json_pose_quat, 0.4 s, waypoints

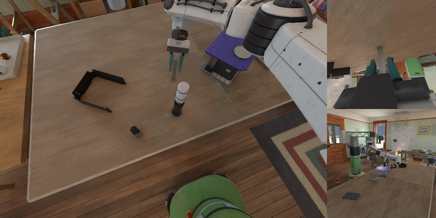R 840 -9 64, -61 34 -71, -48 -87 -1, 34. Base. Head -20 68. Camera 495 176 523, 34 -13 -93, -34 -94 0
{"arm": {"position": [0.840, -0.009, 0.064], "rotation": [0.098, -0.897, 0.230, 0.365], "gripper": 0.034}, "base": [0.000, 0.000, 0.000], "head": [-0.350, 1.195]}

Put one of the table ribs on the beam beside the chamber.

{"arm": {"position": [0.841, -0.004, 0.068], "rotation": [0.035, -0.953, 0.042, 0.299]}, "head": [-0.352, 1.194]}
